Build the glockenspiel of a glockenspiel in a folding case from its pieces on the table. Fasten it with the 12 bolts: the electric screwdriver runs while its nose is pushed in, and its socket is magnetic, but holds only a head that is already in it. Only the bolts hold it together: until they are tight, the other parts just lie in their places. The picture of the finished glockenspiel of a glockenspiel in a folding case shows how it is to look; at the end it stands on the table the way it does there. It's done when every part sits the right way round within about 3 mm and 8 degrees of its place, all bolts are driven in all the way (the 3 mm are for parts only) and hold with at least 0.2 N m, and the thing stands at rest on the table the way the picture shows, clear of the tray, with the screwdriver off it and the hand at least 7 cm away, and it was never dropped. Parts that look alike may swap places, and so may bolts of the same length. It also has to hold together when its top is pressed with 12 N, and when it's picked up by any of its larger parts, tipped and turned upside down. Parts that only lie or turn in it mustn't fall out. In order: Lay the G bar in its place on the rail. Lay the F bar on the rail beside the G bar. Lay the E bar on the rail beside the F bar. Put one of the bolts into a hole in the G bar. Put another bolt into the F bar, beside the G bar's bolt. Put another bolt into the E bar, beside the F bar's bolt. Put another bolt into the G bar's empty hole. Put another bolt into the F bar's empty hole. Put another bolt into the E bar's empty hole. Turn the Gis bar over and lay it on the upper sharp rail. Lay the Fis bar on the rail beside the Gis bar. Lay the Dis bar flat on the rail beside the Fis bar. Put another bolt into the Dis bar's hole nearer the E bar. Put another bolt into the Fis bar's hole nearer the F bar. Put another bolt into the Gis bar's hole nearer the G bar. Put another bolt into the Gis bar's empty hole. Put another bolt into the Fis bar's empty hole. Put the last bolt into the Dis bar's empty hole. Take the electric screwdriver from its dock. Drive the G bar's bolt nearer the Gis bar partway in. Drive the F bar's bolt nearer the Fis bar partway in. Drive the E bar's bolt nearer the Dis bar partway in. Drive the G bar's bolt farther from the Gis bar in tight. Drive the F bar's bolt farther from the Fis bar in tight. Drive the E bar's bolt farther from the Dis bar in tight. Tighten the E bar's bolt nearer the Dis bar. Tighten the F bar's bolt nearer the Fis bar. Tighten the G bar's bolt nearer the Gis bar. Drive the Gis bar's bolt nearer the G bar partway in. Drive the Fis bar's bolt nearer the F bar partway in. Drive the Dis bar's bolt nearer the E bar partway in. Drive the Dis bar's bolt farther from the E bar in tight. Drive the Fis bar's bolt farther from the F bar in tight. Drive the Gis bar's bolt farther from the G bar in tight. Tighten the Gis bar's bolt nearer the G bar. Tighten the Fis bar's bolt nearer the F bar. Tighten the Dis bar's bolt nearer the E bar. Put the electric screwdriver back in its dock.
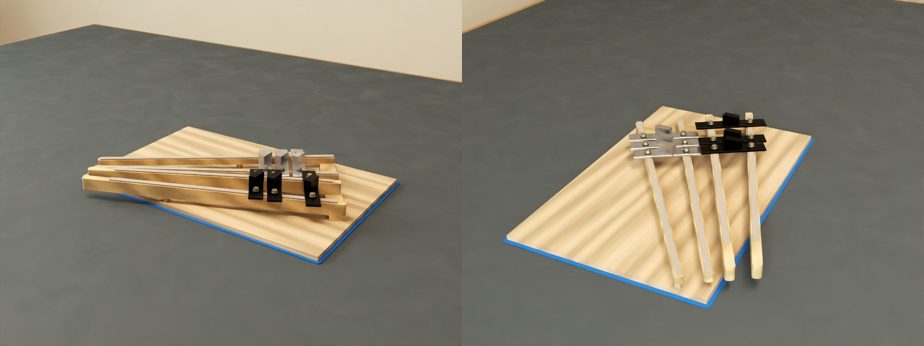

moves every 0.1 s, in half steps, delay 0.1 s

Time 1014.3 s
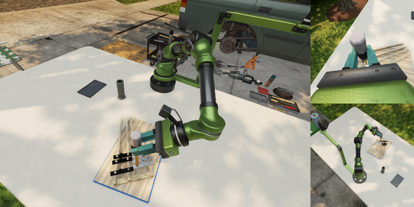C544 R490599301414551500500500600029e542547376

R512476520
R523486533
R529494541
R528500539
R523506533
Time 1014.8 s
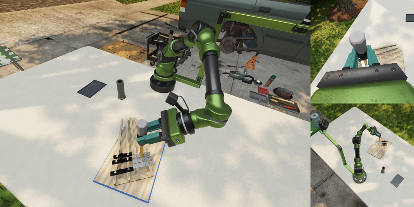C544 R495594308414551500499500600029e545540382

R514512521
R507514511
R503512505
R502508501
hold
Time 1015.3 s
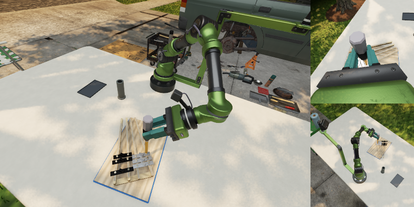C544 R498597313414551500500500600029e547537385

R500500500
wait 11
R500502500
R500504500
R500506500
R500506500
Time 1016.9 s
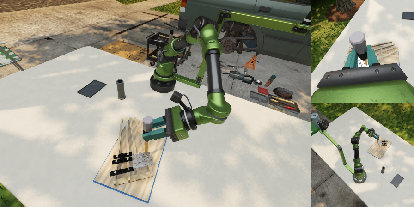C544 R498598313414551500500500600029e547537385

R500506500
R500508500
R500510500
R500512500
R500510500
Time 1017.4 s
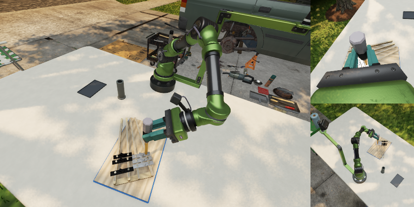C544 R498599313414551500500500600029e547538384

hold
hold
hold
hold
hold
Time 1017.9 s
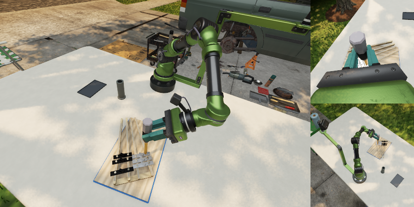C544 R498600313414551500500499600029e547538384

hold
hold
hold
hold
hold
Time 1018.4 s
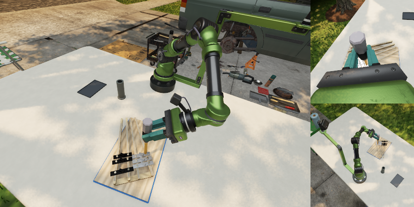C544 R498600313414550500500499600029e547538384

hold
hold
R500504500
R499496502
R499488502
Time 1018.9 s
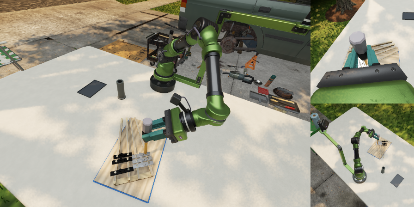C544 R498599314414551500500499600029e547538384

R499486502
R497480500
R500480500
R501480498
R500482500
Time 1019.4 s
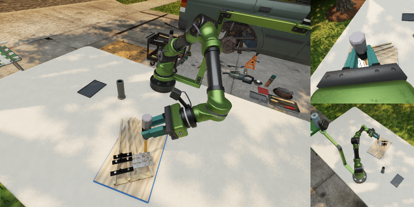C544 R497595314414551500500500600029e546536386

R500486500
hold
hold
hold
hold
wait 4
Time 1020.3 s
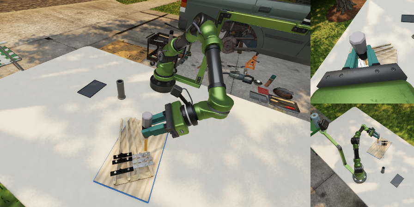C544 R497593314414551500500500600029e546536386

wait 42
R501500498
R504504498
R505510497
R504510498
R501510498
R500510500
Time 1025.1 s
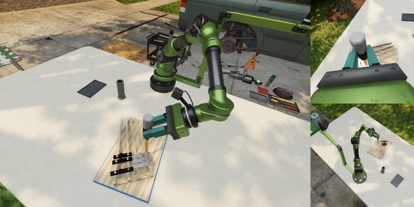C544 R498595313414551500500500600029e546537386

R500512500
R500512500
R500512500
R500508500
R500506500
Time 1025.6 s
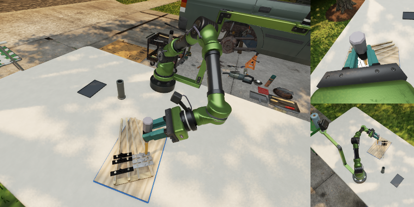C544 R498598313414551500500500600029e547538385

R500508500
R500508500
R502512501
R502512501
hold
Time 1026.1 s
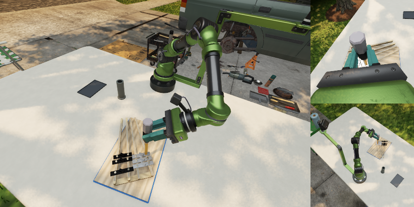C544 R498600313414551500500500600029e547538384

R502510501
hold
hold
hold
hold
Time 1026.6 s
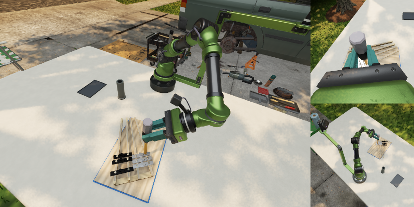C544 R498600313413550500500499600029e547539384

R504508501497500498500
hold
hold
hold
hold
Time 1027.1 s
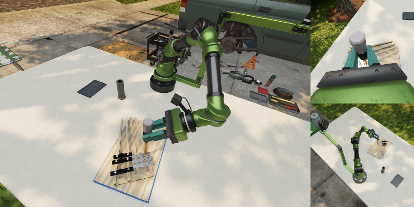C544 R498600313413550500500499600029e547539384

hold
hold
hold
R494510501498500493500
R488510506496500489500
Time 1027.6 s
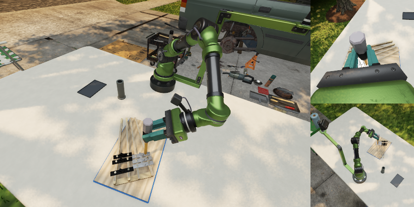C544 R498600314414550501500499600029e547539384

R483510505495500486500
R486510502495500486500
R490508500493500492500
R496508502
hold
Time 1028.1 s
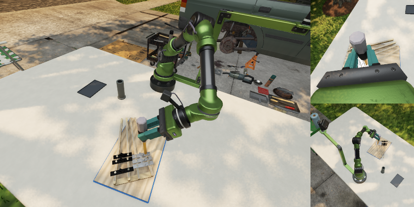C544 R495600314419558499500502600029e543535386

hold
hold
hold
hold
hold
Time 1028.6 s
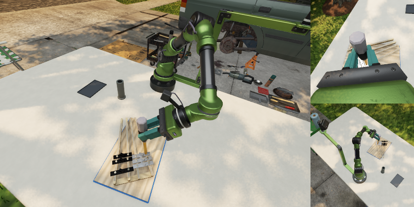C544 R495600314419559499500502600029e543535386

hold
hold
hold
hold
hold
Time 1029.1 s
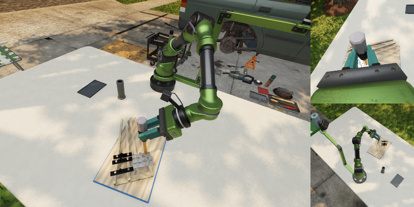C544 R495600314419559499500502600029e543535386

R503508500499500504500
R508508499501500508500
R510506497503500510500
R510506497503500510500
R511506496503500510500
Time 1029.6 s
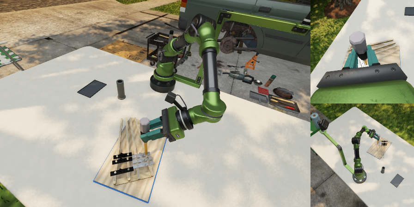C544 R497600314416555499500501600029e545536385

hold
R506506502499500504500
R503506502
hold
hold
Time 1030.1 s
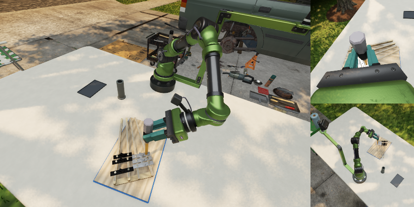C544 R498600314414551499499500600029e547538384

hold
hold
hold
hold
hold
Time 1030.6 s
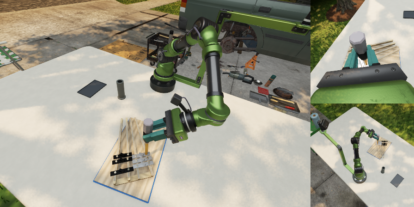C544 R498600314414551499499500600029e547538384

hold
hold
hold
hold
hold
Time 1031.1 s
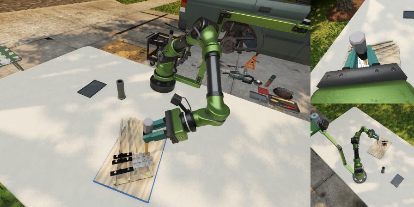C544 R498600314414551499499500600029e547538384

hold
hold
R500508500
R500512500
hold
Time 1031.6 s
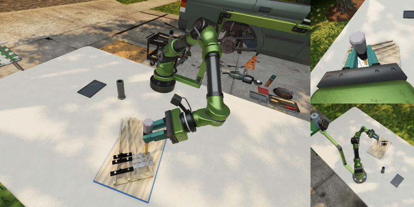C544 R498601314414551499499500600029e547538384

R500510500
R499512502
R499512502
R499512502
hold
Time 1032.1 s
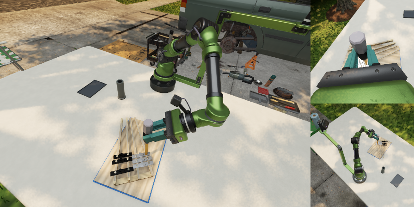C544 R498601314414551499499500600029e547539384

R500512500
hold
R499514502
R499512502
hold
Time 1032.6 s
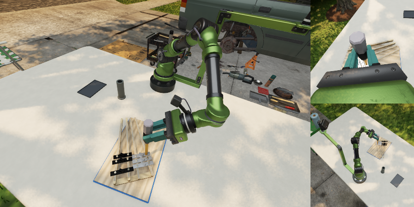C544 R498601313414551499499500600029e547539384

hold
R499514502
hold
hold
hold
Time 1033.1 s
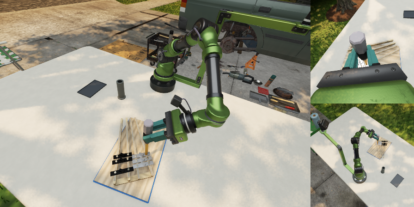C544 R499601313414551499499500600029e547539384

hold
hold
hold
hold
hold
